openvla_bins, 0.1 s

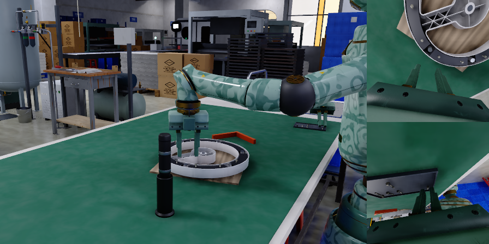R 677 12 1566, -19 85 -48, 96 8 -25, 12. L 13 88 941, -1 97 24, 100 -1 6, 38. Base. Camera 417, 1 -97 -25

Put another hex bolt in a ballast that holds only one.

127 128 128 128 128 128 28 128 128 128 128 128 128 87 128 128 128
